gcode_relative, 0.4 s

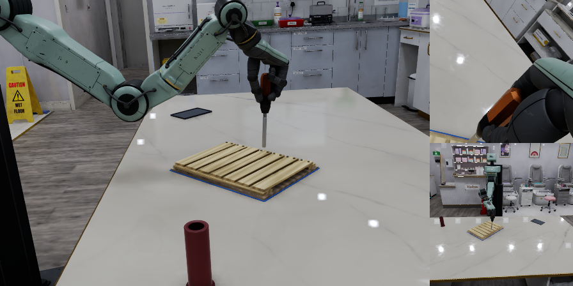R 738 163 188, -1 1 -100, 72 70 0, 13, tips 27 39 148, 22 80 151, 7 62 145, -13 52 67. Base. Camera 870 -999 445, -23 92 -32, 97 22 -5

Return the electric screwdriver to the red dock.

G91 G1 X0.0 Y0.0 Z0.0 A0.0 B0.0 C0.0 S0.0
M100 (thumb) -3.3 -0.2 0.8
M100 (index) -0.4 0.6 0.6
M100 (middle) -0.5 1.4 0.8
